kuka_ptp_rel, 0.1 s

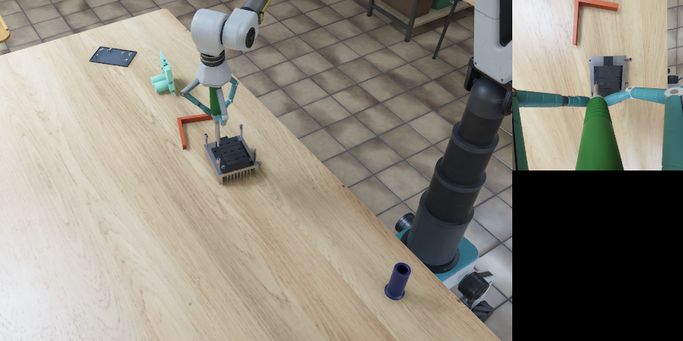R joints 70 57 -81 92 79 -84 -103, 582 -398 190, -3 -2 -100, -74 67 1, 20, tips 0 -18 165, 15 7 165, -13 7 165. Torso joints 485. Base. Camera 1102 575 1141, -38 -58 -72, -84 54 1

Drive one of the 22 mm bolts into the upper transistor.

PTP_REL {A1 -0.40, A2 0.11, A3 -0.65, A4 0.06, A5 -0.42, A6 1.62, A7 0.15}
GRIP(6.0)
